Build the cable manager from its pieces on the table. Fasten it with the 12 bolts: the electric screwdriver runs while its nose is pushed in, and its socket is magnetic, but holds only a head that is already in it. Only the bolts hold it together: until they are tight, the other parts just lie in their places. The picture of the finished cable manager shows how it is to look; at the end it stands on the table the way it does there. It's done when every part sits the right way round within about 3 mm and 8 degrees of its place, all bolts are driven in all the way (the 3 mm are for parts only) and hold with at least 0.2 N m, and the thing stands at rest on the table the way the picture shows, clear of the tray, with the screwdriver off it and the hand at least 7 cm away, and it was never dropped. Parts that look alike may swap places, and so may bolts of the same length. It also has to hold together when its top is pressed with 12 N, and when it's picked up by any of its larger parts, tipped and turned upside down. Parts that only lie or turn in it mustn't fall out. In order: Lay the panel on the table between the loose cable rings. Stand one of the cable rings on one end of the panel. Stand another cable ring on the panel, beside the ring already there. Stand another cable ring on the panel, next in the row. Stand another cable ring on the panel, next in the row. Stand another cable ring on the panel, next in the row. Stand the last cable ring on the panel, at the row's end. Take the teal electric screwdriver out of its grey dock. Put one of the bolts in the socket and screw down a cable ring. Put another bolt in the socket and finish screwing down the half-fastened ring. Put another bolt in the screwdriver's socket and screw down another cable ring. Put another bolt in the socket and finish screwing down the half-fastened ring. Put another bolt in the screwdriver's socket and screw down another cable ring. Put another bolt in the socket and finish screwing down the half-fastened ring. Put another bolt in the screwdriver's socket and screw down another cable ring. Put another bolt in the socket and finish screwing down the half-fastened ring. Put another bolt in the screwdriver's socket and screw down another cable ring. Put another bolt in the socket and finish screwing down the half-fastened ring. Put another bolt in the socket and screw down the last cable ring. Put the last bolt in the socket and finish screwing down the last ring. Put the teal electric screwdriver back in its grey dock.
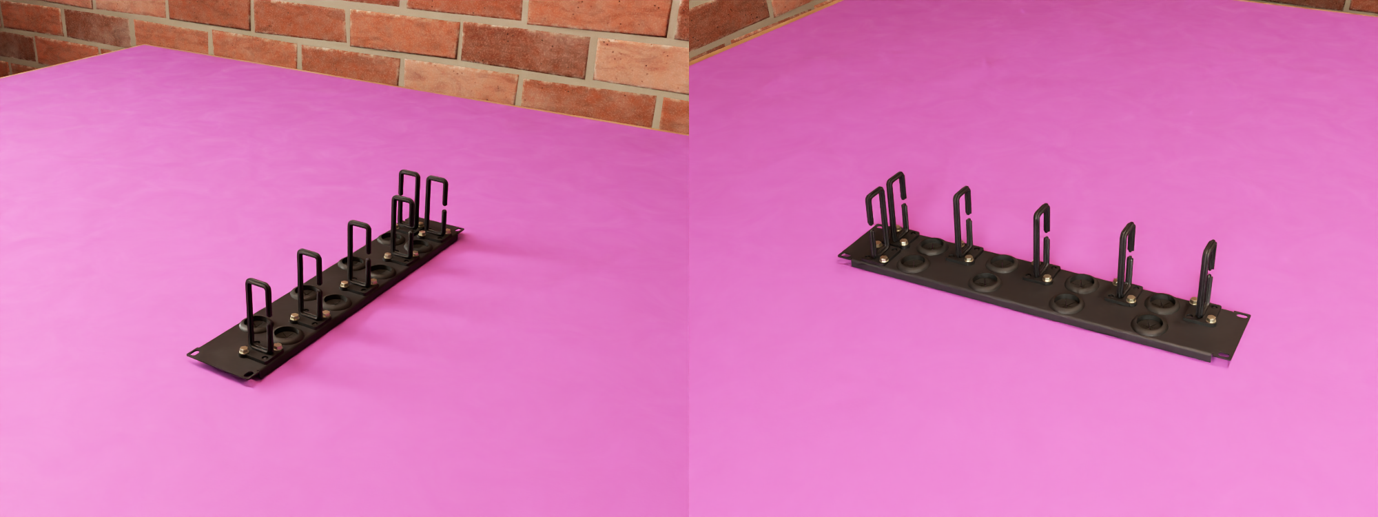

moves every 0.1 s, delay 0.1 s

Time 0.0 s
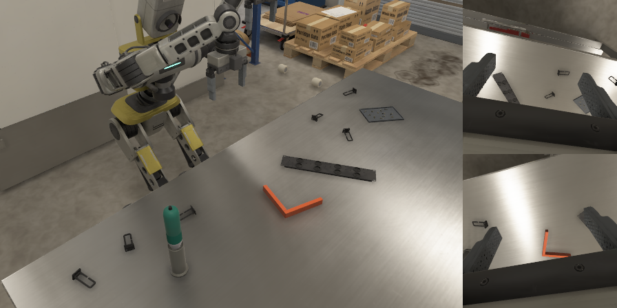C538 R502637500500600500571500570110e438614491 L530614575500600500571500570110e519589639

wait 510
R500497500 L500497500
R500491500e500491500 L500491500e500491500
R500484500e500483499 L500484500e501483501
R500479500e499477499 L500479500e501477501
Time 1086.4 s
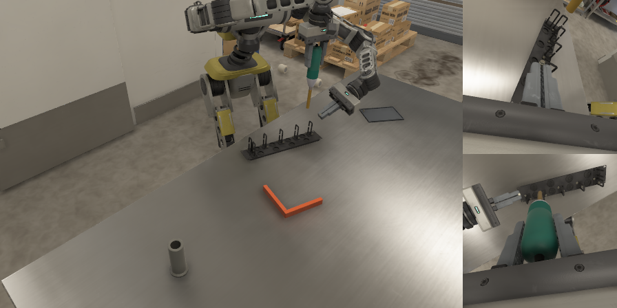C538 R569627523501600500409501459036e500590540 L580678529418541460449477583002e637650622

L478491484482505503500
L488495492489502502500
hold
L500499500
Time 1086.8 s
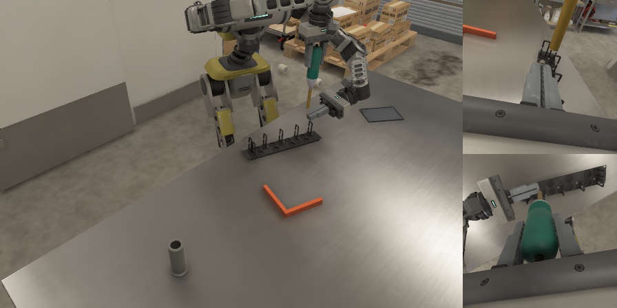C538 R569626523501600500409501459036e500590540 L570674522412524458457499590002e629658616

hold
L500500500
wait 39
R501500500
R502501499
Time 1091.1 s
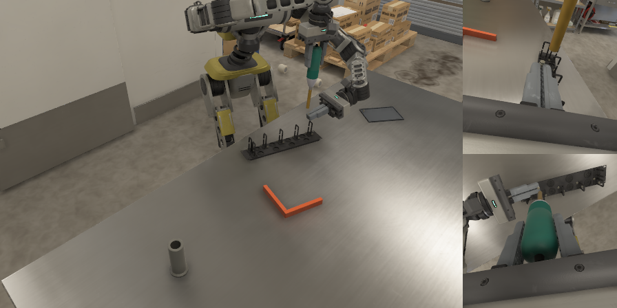C538 R569627523501600500409501459036e500590540 L570674522412524458456500590002e629658616

R502504497
R501505496
R501505497
R501504498
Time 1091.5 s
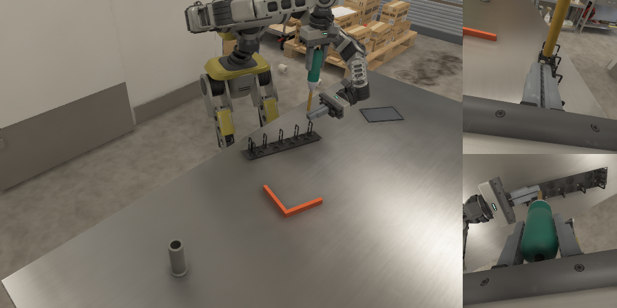C538 R569629522501600500409501459036e501591540 L570674522412524458456500590002e629658616

R501504499 L500499500
R501503500
R500502500
R500502500
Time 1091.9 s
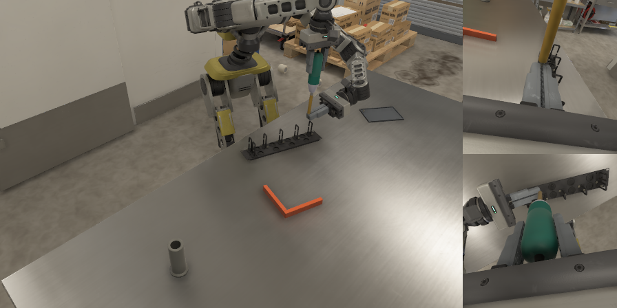C538 R570631521501600500409501459036e502593539 L570674521412524458456500590002e629658616

R500503500
R501504500
R501505500
R501505501499500500500
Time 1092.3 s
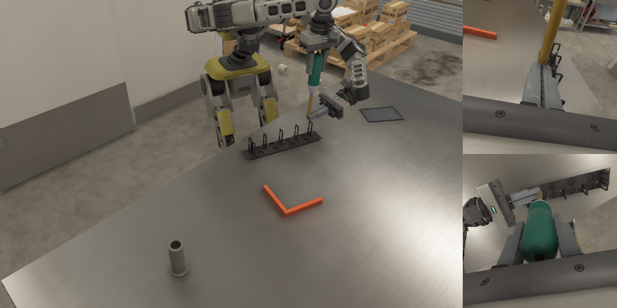C538 R570632521500600500409501459036e502593539 L570674522413525458456499590002e629658616

L500497500498500503500
R500503500 L499496500497500506500
L499496500495500510500
L499497499493501513500
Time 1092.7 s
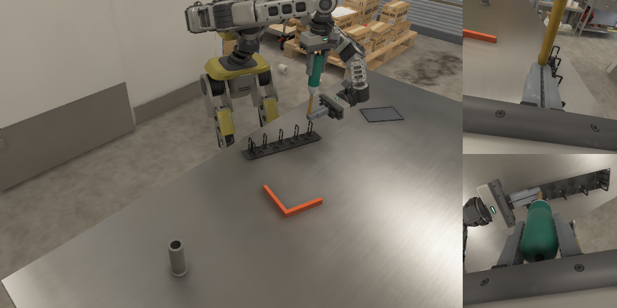C538 R570633521500600500409500459036e502593539 L570674521412519457456500590002e628659616

L499497499493500514500e484514500
L498498499494500512500
L499498500496500507500
hold
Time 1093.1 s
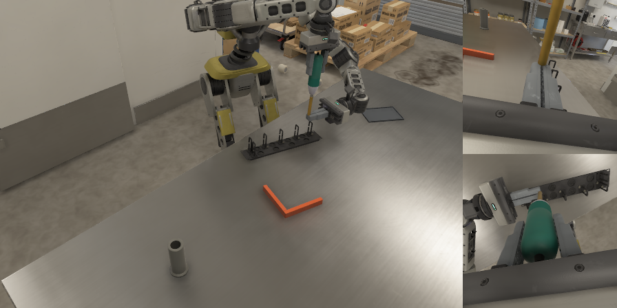C538 R570633521500600499409500459036e501593539 L569674521410499457457500590002e622665616

R500501500
R500499501
R500498501
R500499501 L500499500
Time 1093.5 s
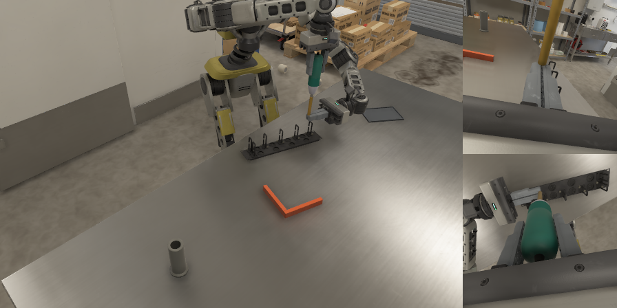C538 R570632521500600499409500459036e501593539 L569674521410499457457500590001e622666616

R500499501
hold
R500500501
hold
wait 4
